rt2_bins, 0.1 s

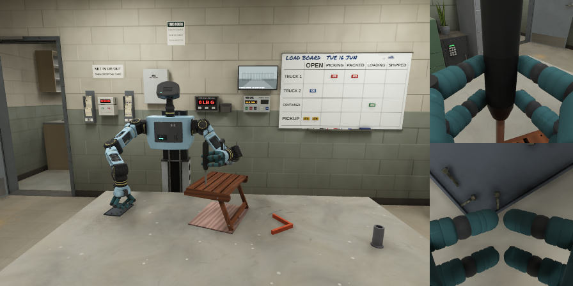R 575 -143 30, -1 0 -100, -75 66 1, 3, tips 19 -10 109, 19 9 109, -19 10 109, -19 -10 109. L 666 315 330, 78 -62 -1, -62 -78 0, 21, tips 19 19 130, 19 -18 130, -19 -18 130, -19 19 130. Base. Camera 1825 425 625, -98 -6 -18, -6 100 0

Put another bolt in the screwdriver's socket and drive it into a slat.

0 129 128 124 128 128 132 248 128 128 128 128 128 128 128 128 128 128 128 128 128 128 128 128 128 128 241 128 128 128 128 128 128 128 128 128 128 128 128 128 128 128
